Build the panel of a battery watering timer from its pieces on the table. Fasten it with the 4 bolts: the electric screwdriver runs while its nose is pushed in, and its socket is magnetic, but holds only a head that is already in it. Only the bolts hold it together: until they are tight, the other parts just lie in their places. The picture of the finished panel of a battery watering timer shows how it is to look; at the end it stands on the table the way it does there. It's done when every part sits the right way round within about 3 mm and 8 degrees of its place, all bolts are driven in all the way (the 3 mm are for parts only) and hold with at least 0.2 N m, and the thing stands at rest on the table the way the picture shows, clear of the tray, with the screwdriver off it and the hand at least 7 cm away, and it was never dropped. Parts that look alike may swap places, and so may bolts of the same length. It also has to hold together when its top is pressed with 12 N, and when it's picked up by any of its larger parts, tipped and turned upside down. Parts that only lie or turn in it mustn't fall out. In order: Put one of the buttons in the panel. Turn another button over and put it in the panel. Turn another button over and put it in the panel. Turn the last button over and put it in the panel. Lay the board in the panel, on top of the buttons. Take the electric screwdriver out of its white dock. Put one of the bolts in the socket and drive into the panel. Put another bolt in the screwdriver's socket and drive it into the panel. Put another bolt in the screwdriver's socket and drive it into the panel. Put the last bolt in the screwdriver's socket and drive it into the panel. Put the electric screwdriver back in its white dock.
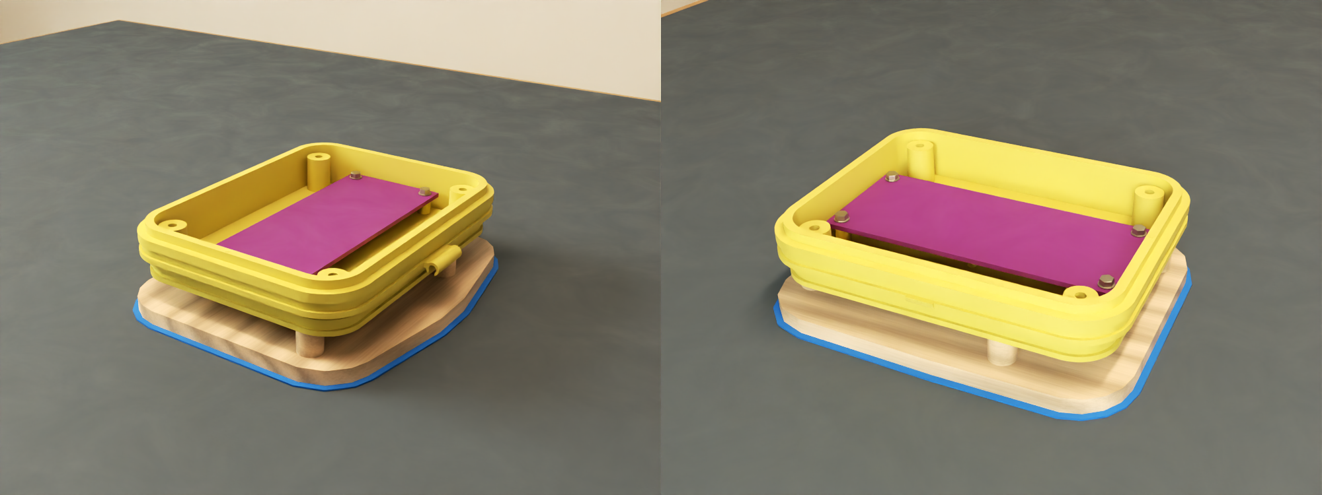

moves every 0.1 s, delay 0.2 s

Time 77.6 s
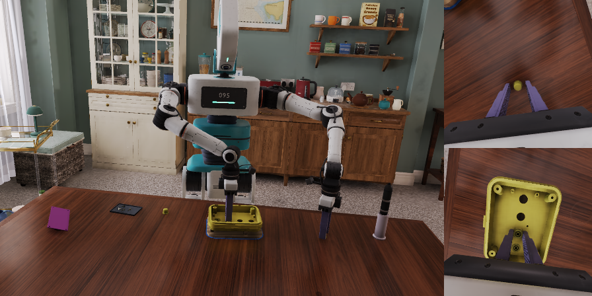C517 R517674572501600500503500400025e450578593 L614680556507600500545497589041e623576621

hold
R500500500
hold
hold
hold
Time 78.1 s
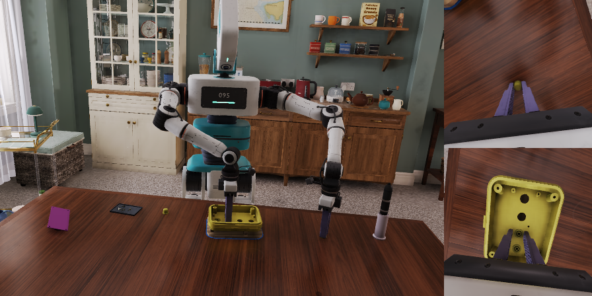C517 R517675572501600501502501400030e450579593 L614680556507600500545497589020e623576621

hold
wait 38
R500497500 L499498500
R500488500 L499490501e503491502
R499477499e496484497 L499480501
R498465499501501500500 L497471501500499502500
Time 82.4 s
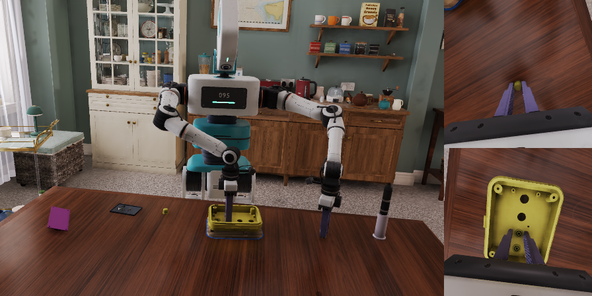C517 R517674572501600501502501400030e450579593 L614679556507600500546497589020e623576621

R498458500501504497512 L490467501500498505500
R499460503502511490500 L477469505500495511500
R498468505503517484500 L464474508500493516500
R496480505505521481500 L457480509501492521500
R496490505507523479500 L453485510502490523500
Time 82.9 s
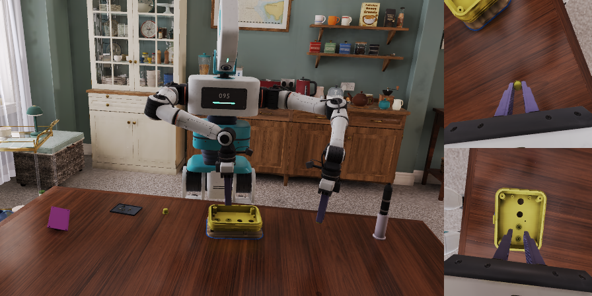C517 R517654573511599502491503400033e442569592 L607664558496600499540503591020e628569626

R497495505510523479500 L452487511502490524500e508505513
R497494505512523479500 L452486511503491524500
R497493505513522478500 L453485510504491525500
R497493505514520478500 L453486509505491525500
R496492505516519479500 L452485509505492524500
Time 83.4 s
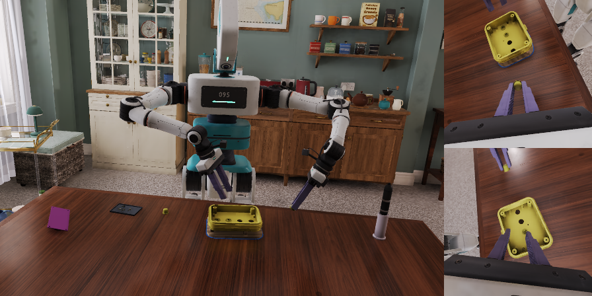C517 R515648575550586504455529415042e415573598 L581657565454589500520511597020e633570633

R495491505518518479500 L453484510505493524500
R494491504520516479500 L453484511506494524500
R493491504521515479500 L454485511507494524500e499516502
R493490504522513479500 L455484511508495524500
R493489504522511479500 L456483511508496524500
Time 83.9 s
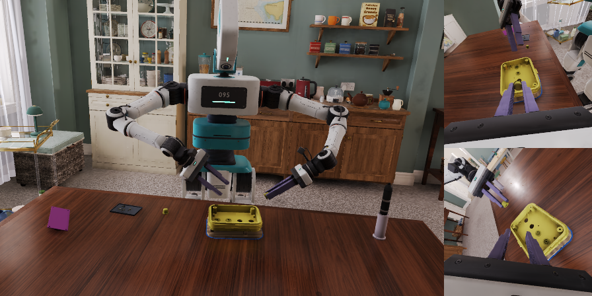C517 R512642576582557504452572450042e397586613 L554650572420560500503504600020e634579637

R493489503523510479500 L455482510508496524500
R493490504524508479500 L456484509508497523500
R493490504525505479500 L460486508507498521500
R494490504523503481500 L466489507506499517500
R495492503517502485500 L472493505504499511500e488515494
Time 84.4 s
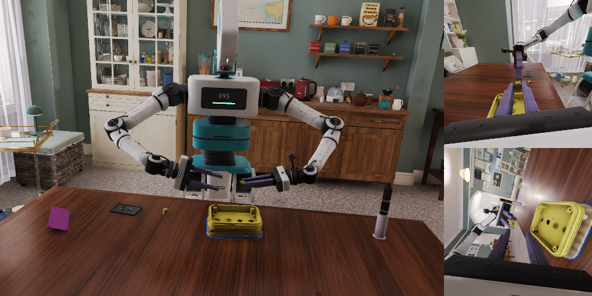C517 R507636577598519503481598496042e391602627 L528642578402520500497487599020e630591636

R496495503511501490500 L477496502502500506500
L482498501501500502500
R500500500 L488500500
L494500500
hold
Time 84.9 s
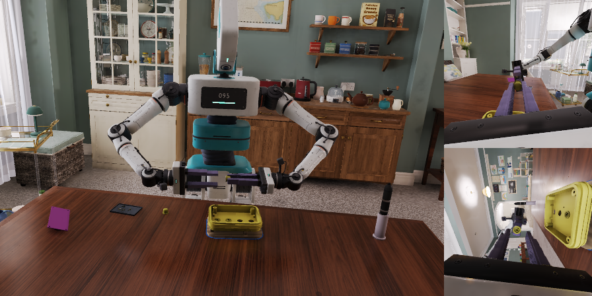C517 R504633578600498503501598519042e393609632 L514639580400506500499481598020e624600633

hold
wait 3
R501500500
R506499501495500500500
R511498502491500499500
R511499502492500499500
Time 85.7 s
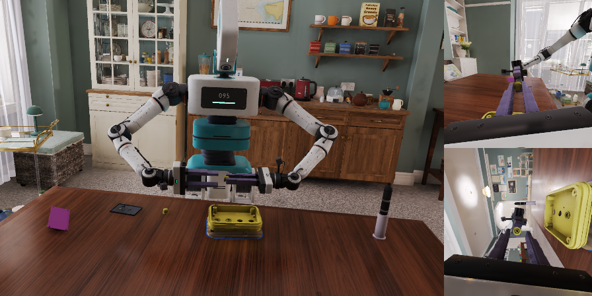C517 R505633578600498503501598518042e394609631 L513639580400506500499481598020e623600632

R509499501494500500500
R508499500
R507499499
R504500500
hold
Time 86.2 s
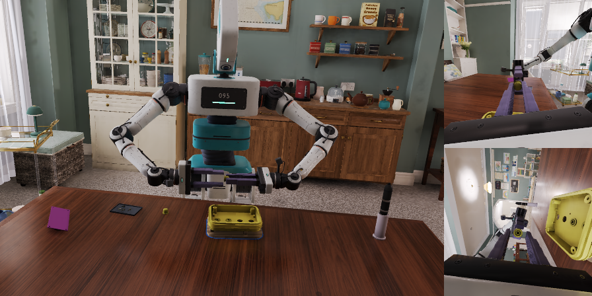C517 R510632579600498503501600506042e396611631 L513639580400506500499481598020e623600632

hold
R500500500500500500479
hold
hold
hold
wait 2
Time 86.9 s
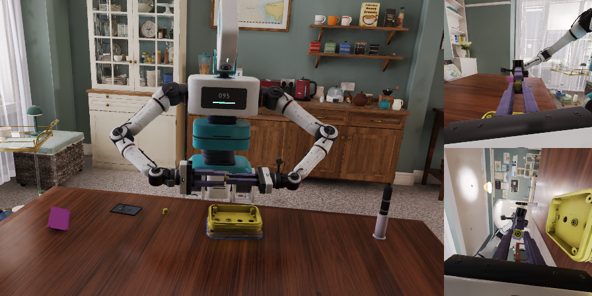C517 R511632578600498503501600506025e396611630 L513639580400506500499481598020e623600632

hold
hold
hold
hold
hold
L500500500500500500515
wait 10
R497500499 L503500500
R489501498499500500500 L512500500
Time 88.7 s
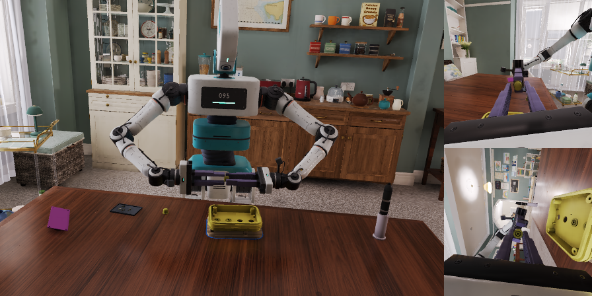C517 R511632578600498503501600506025e396611630 L513639580400506500499481598035e623600632

R486503498496500503500 L523501501
R494506497489499510500 L533500503
R505509496482498516500 L541500504
R511511496479496519500 L546501504
R513512496477495520500 L548501503
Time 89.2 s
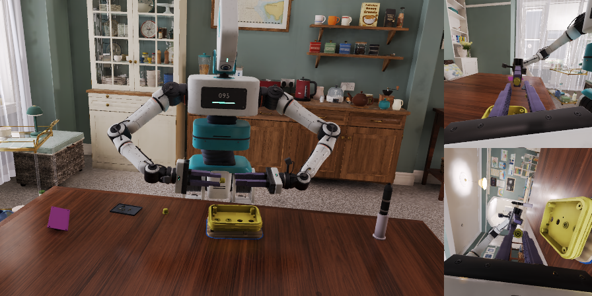C517 R508634578600509504491599495025e394608630 L525639581400506500498482598035e627598636

R514512496477493521500e505470472 L547500503e510490510
R513511496478491521500 L546499503
R512511495479489521500 L547499501
R512510496480488521500 L547500501
R511510496481487521500 L547502503
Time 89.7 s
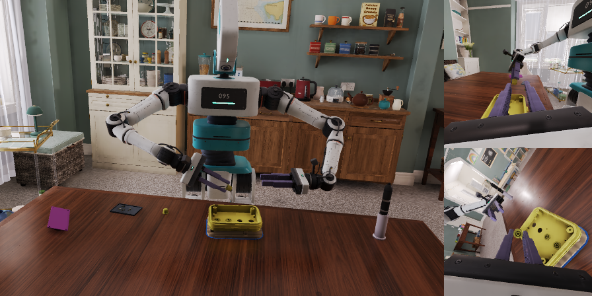C517 R516641577588548504460578452025e396594617 L551639582400506499498482598035e633593643

R510510496482485522500 L546502504
R508510495484483522500 L542502503e499499497
R508510494485482521500 L536501502
R510510495487481521500 L525500500
R510509495488481521500 L515500500
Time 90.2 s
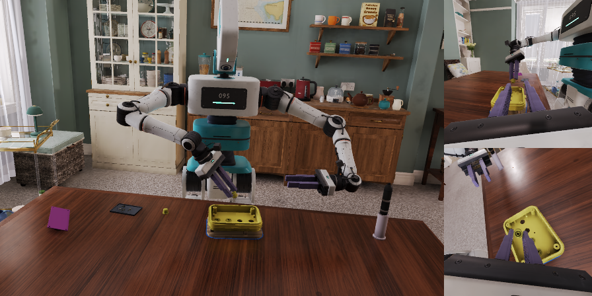C517 R522647575560580504455538419025e411578601 L577640583400506499498482598035e635591645

R510508495489480522500 L507500500
R510508495491479522500 L501500500
R509508496493478521500
R507511497495480519500
R506518497497485515500
